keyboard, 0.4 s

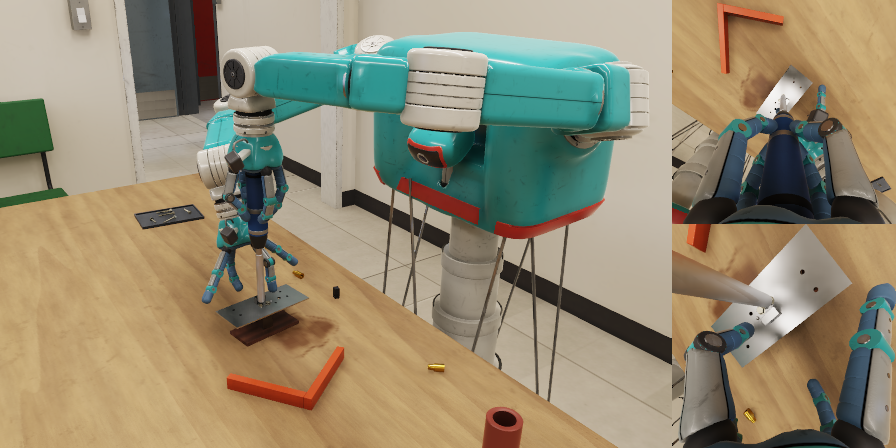R -139 503 933, 25 94 -23, -68 34 65, 86, tips 0 -49 123, 96 0 109, 0 49 123, -96 0 109. L -120 343 870, -1 100 -1, -83 -2 -55, 24, tips 0 17 121, 18 0 122, 0 -20 122, -19 0 122. Base. Camera 1315, 0 38 92, 100 -1 0

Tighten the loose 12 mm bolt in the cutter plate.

L> f3 x15
